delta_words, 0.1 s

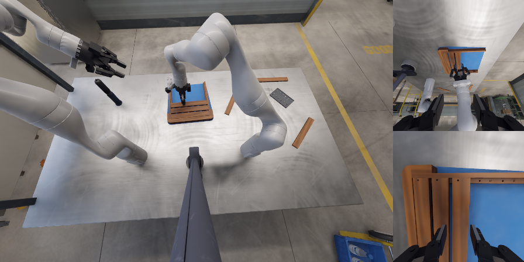R -86 728 501, 2 99 -13, -12 13 98, 42. L -352 459 484, 71 70 4, -6 0 100, 53. Camera 800, 0 93 36, 100 0 0

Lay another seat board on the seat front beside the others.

R right 31 up 19 away 1 tipaway 1 ccw 5 tipleft 1 open 10 L right 0
